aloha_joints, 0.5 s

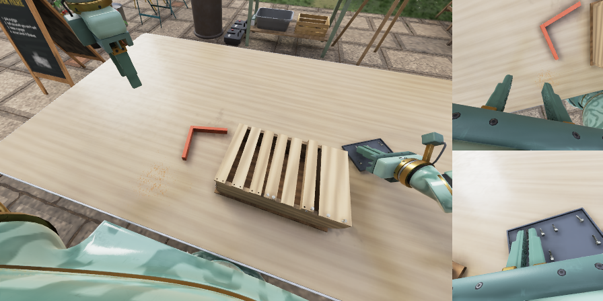R joints 65 71 -76 109 -155 23 40, 600 -304 26, 76 35 -55, 42 -91 0, 6. L joints 148 66 -115 114 -109 119 -25, 452 330 245, -1 0 -100, -50 -86 1, 49. Torso joints 200. Base. Head 18 57. Camera 197 21 459, 52 17 -84, 31 -95 0
[2.577, 1.146, -2.013, 1.985, -1.904, 2.076, -0.435, 0.44, 1.138, 1.238, -1.330, 1.900, -2.711, 0.408, 0.698, 0.06, 0.200, 0.000, 0.000, 0.000, 0.313, 0.993]

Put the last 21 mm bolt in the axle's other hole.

[2.574, 1.146, -2.013, 1.985, -1.904, 2.073, -0.433, 0.44, 1.353, 1.268, -1.311, 2.153, -2.491, 0.970, 0.341, 0.03, 0.201, 0.000, 0.000, 0.000, 0.313, 0.993]
